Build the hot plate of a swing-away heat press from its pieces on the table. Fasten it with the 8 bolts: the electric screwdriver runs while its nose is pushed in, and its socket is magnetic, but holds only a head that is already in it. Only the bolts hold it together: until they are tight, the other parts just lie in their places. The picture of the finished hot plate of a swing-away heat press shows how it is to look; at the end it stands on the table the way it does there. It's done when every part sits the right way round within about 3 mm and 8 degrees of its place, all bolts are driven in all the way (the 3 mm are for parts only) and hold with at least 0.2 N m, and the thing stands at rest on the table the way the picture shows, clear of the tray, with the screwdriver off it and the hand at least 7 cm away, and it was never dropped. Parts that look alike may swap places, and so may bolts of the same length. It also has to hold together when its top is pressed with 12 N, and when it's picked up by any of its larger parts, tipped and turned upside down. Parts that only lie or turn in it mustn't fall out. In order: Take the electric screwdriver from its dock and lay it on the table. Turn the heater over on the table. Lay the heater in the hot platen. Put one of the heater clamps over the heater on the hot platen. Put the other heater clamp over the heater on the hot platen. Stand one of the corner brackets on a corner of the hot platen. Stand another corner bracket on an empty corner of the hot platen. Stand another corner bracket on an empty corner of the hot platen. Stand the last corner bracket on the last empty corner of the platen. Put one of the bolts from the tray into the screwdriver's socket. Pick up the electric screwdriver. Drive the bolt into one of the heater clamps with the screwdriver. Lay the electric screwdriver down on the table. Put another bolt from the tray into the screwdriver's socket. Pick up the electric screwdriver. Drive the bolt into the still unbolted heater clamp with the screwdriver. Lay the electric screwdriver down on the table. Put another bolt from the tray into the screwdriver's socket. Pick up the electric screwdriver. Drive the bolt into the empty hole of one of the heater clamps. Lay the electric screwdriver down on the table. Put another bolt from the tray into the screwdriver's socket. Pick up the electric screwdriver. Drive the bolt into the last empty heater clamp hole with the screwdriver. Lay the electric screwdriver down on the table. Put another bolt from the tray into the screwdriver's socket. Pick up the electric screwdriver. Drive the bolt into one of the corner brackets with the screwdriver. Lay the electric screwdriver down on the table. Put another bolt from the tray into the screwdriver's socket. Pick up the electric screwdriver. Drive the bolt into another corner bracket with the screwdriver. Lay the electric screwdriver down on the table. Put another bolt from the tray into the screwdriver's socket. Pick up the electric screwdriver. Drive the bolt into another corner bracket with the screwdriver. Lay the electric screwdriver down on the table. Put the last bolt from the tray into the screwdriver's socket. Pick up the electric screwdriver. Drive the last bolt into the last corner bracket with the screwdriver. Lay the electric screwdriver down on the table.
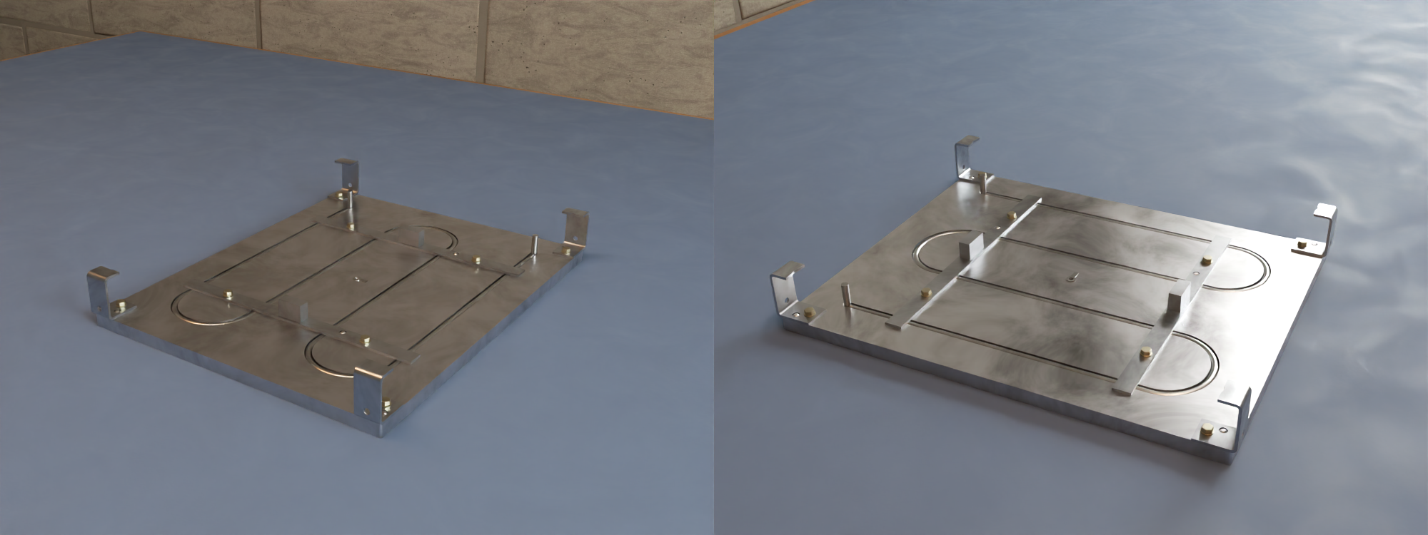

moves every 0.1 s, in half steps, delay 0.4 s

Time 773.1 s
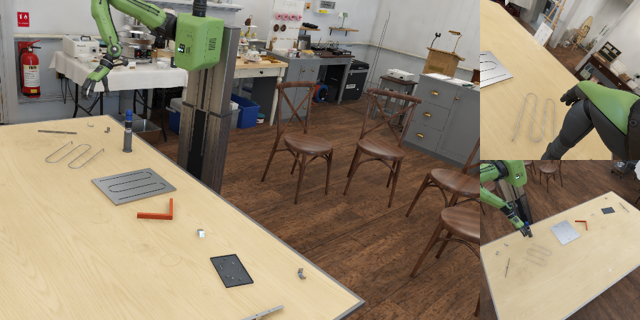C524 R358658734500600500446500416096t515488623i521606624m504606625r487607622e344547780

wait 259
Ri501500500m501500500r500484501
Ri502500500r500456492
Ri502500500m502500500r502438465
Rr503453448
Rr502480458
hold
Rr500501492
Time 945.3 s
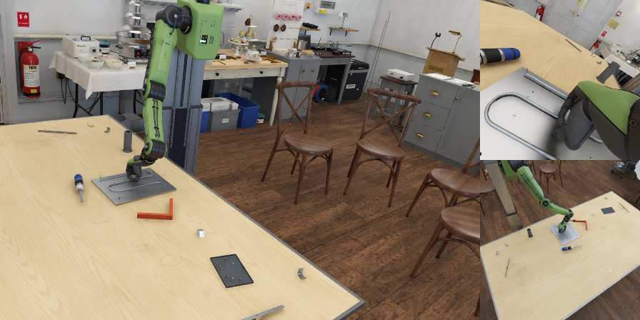C524 R419723658491599494434498575000t518541606i519555608m507545563r490543555e428636701

hold
hold
Ri504483487
R500500500t501509495i502491495
Rt500499500i500499500
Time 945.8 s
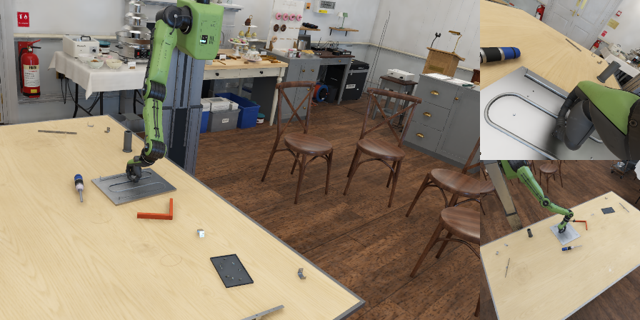C524 R419724658491599494434498575000t518541606i519555608m507545563r490543555e428635700

Rt500498500i500502500
Rt500497500i499503500
Rm500500501r500500501
Ri500501500m500499505r500498505
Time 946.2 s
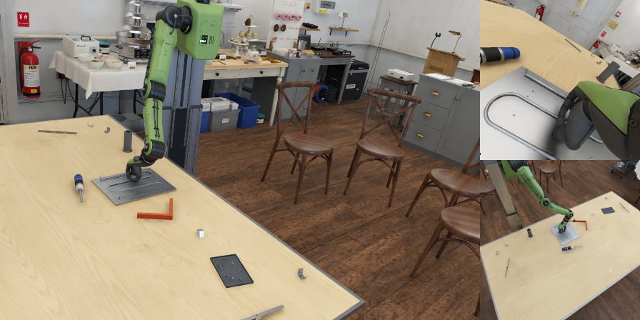C524 R419724658491599495434498575000t518541606i520554608m507545563r490543555e428635700

Rt499494500i499505500m500500506r500497506
Rm500500506r500498507
Rm499500506r500499505
Rr500500504
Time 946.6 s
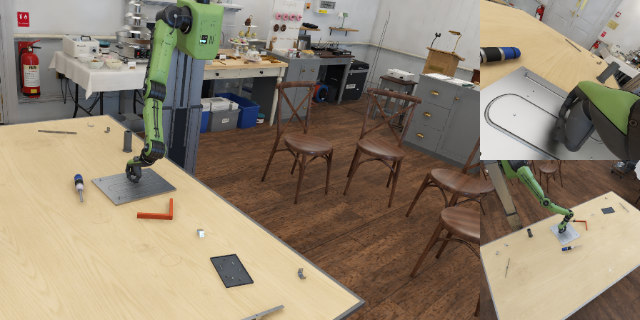C524 R419724658491599495434498575000t518538606i519557608m507545564r490543556e428635700

Rm500499503
Rm500500502
hold
hold
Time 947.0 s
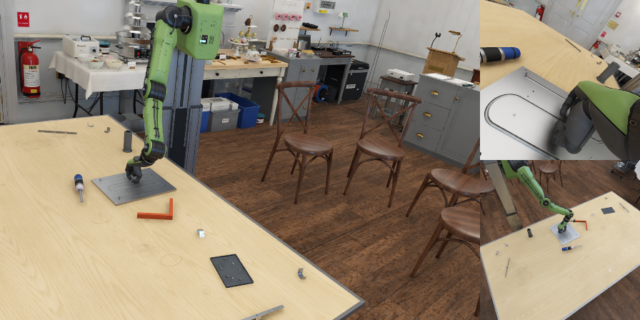C524 R419724658491599495434498575005t517533606i518562608m506544572r490540564e428635700

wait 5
R500496500
R500486500500500502500
R502474502500498502500
R503462505499498504500
R507454507499498504500
R511452508
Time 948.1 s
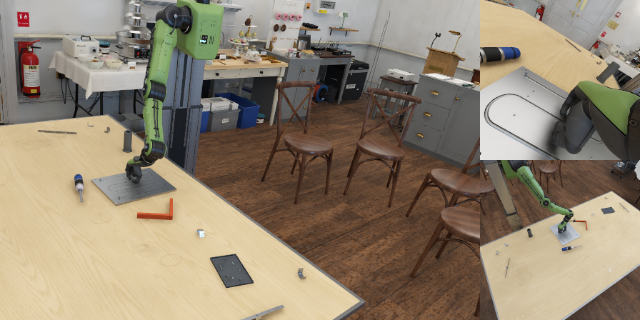C524 R419723658491599495434498575006t517533606i518562608m506544574r490540566e428635700

R511458508502498502500
R509466508
R505478507500500502500
R503490505
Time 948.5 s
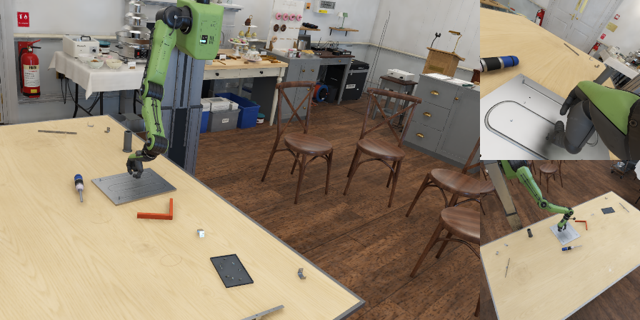C524 R420716659489599494433497574006t517533606i518562608m506544574r490540566e424637705

hold
hold
hold
hold
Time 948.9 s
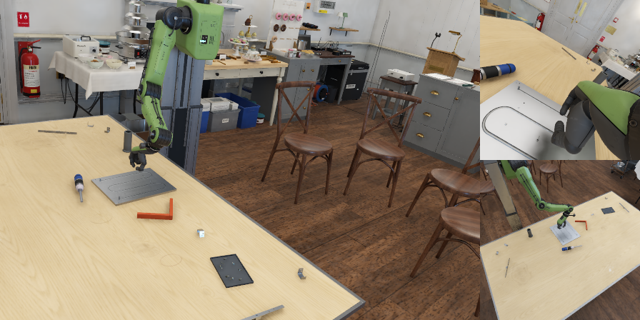C524 R422709660487599494433496574006t517533606i518562608m506544574r490540566e422639709

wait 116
Rt500498503i500502503m500500502
Rt501489512i498514514m499500516
Rt500476517i502530517m498516538
Rt499464514i503536511m499548547
Rt498470506i506526502m499560532
